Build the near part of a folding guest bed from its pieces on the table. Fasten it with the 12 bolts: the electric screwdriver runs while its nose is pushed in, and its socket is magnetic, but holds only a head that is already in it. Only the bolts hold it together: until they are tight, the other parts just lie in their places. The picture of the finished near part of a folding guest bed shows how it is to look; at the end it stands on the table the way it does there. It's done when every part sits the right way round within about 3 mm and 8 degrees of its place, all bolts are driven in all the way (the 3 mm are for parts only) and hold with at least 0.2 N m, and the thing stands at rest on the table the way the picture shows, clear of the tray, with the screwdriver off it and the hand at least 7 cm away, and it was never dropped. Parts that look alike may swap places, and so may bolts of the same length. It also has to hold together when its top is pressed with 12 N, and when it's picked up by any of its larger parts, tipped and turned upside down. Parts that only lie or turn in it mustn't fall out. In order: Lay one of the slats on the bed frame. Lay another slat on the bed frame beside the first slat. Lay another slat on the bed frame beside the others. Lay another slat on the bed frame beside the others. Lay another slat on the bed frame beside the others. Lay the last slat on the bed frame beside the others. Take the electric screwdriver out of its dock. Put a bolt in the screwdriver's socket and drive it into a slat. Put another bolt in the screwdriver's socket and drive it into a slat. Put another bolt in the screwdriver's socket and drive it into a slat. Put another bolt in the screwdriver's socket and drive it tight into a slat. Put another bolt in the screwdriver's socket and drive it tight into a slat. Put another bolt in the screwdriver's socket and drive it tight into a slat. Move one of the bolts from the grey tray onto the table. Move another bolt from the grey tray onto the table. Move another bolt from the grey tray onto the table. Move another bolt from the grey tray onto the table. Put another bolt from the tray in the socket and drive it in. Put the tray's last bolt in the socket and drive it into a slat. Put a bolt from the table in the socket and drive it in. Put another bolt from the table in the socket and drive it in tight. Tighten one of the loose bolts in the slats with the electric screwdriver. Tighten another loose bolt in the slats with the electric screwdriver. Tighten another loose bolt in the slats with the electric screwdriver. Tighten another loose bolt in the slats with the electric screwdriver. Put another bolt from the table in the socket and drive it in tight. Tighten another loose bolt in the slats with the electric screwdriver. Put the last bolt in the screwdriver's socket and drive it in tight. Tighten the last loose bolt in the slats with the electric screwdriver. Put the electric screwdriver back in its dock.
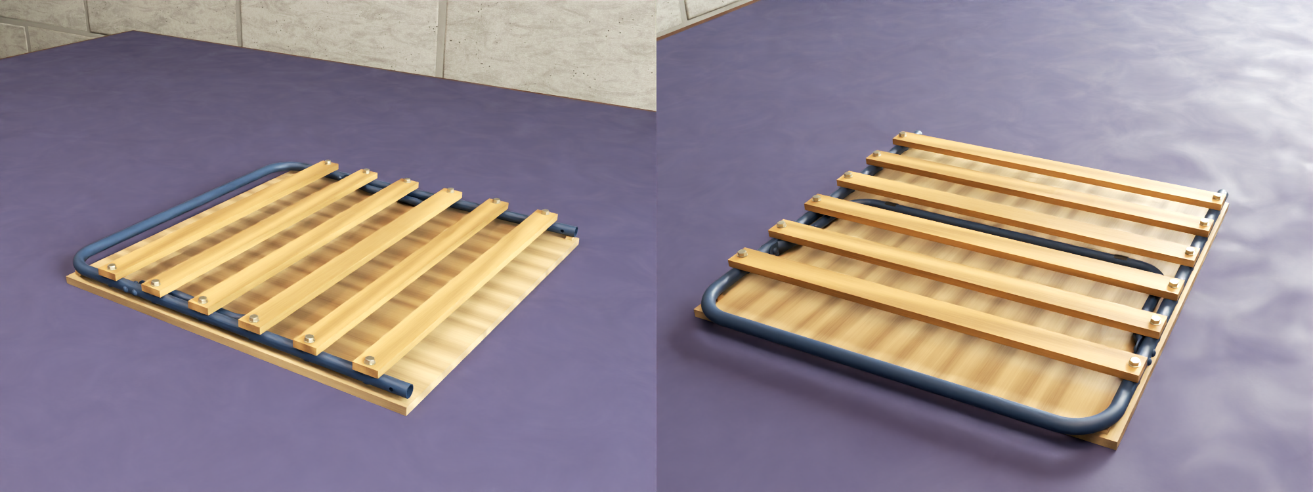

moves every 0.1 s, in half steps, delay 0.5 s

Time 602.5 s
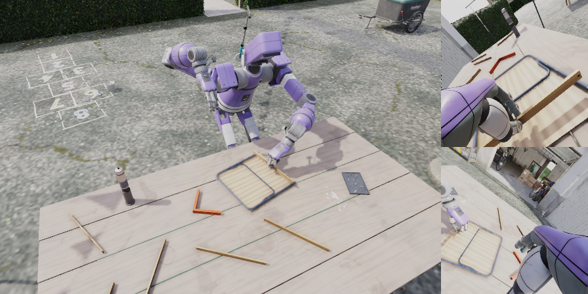C540 R485670534500600501543500410096t515488623i521606624m504606625r487607622e430648611 L564753512493600496584508553000t517458622i524442625m506443625r489456555e618708591

L500506500
L500506500
L500506500
L500506500m500505498
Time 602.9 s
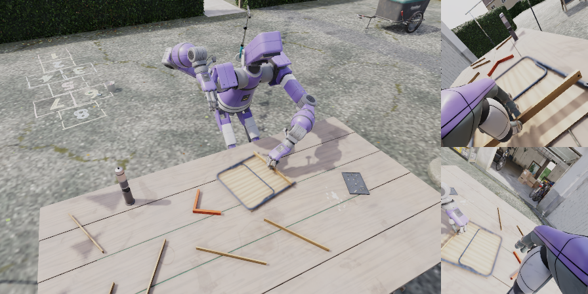C540 R485670534500600501543500410096t515488623i521606624m504606625r487607622e430648611 L563755512491599495586510551000t517458622i524442625m506443625r489456555e618710592

L500506500
L500500500
hold
hold
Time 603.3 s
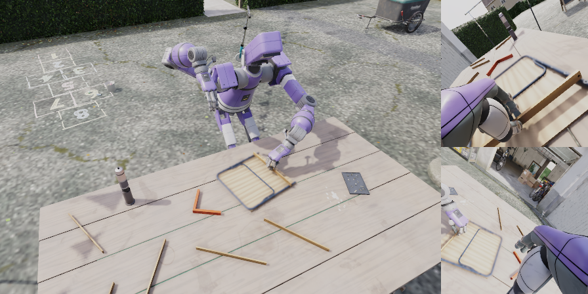C540 R485670534500600501543500410096t515488623i521606624m504606625r487607622e430648611 L563757512491599495586510551000t517458622i524442625m506443625r489456555e618711592

hold
hold
hold
hold
hold
